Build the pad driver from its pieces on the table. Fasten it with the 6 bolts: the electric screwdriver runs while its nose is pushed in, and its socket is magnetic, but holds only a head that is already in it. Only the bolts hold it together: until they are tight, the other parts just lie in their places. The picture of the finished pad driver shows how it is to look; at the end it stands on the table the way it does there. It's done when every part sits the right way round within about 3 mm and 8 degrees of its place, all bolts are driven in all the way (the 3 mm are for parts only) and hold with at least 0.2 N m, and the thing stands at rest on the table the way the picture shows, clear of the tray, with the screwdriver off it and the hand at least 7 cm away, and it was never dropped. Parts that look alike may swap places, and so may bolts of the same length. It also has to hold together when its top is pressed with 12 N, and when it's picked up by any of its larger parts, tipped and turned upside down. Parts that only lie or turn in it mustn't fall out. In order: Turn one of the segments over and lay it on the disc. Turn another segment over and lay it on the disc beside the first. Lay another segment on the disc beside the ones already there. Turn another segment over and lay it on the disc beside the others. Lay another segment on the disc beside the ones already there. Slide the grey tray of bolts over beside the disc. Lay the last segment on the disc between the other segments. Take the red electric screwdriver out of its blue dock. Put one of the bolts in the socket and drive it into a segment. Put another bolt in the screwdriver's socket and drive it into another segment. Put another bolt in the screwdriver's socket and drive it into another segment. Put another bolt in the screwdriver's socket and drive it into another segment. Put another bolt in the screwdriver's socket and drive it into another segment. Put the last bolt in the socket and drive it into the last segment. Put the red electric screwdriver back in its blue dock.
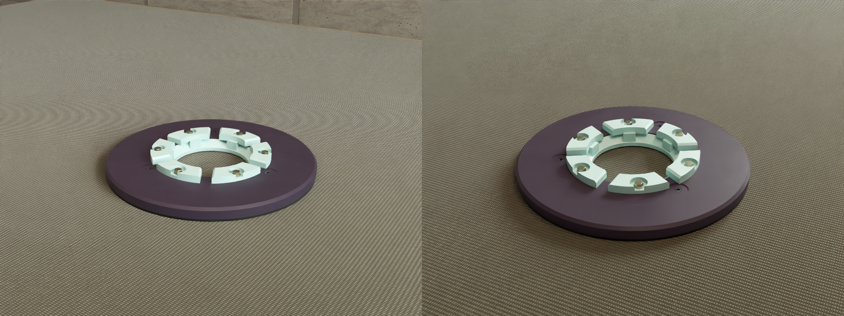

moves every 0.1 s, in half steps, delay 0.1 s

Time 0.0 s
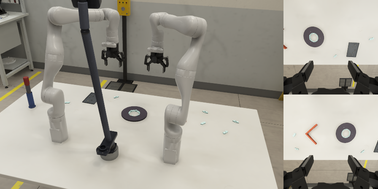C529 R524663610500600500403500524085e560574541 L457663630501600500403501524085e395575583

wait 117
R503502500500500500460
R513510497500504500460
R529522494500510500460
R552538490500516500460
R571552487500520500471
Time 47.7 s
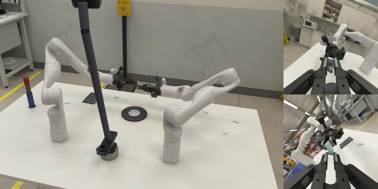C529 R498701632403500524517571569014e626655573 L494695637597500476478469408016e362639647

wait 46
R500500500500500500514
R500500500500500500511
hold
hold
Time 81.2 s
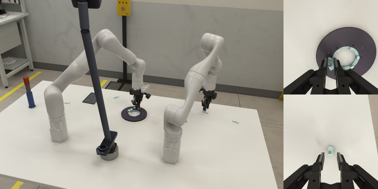C529 R615736625500600500562500579034e592603571 L497737624502600500452501412015e456604581

L502508499
L500504500499500498500
L498504501
hold
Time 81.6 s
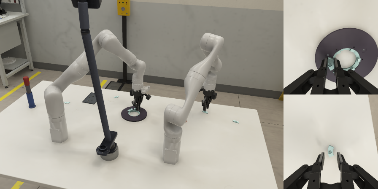C529 R615736625500600500562500579034e592603571 L497738624502600500452501412015e457605582

L498504501
L496504501
hold
L496504501
L497502503
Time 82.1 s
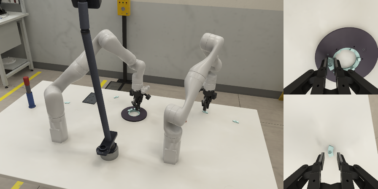C529 R615736625500600500562500579034e592603571 L497739624502600500452501412015e456605582

L496500501
L494500502
L496502501
L499502498
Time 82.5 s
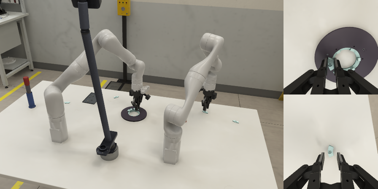C529 R615736625500600500562500579034e592603571 L496739624502600500452501412015e456605582

L502502496
L500502494
L500502494
hold
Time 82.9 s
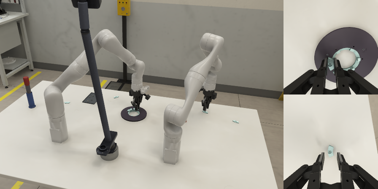C529 R615736625500600500562500579034e592603571 L496739624502600500452501412015e456605582

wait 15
R500502500
R500506500
R499514498500498500500
R499518498
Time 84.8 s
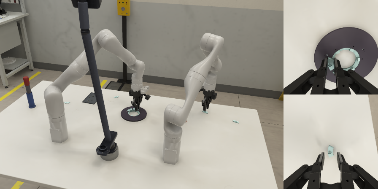C529 R615737625500600500562500579034e593604572 L496739624502600500452501412015e456605582

R500520500500498500500
R501516502500498500500
R500512500500498500500
R500506500
